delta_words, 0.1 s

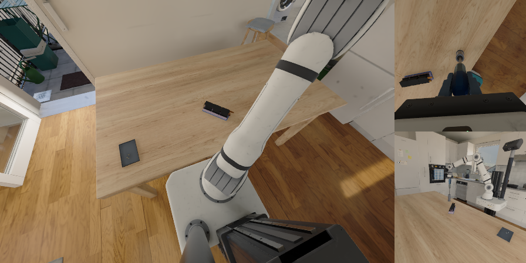R 439 458 542, 1 100 0, 82 0 -57, 29. Base. Camera 1504, 0 86 51, 100 0 0

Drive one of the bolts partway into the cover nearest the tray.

R left 1 up 22 tipaway 0 close 28
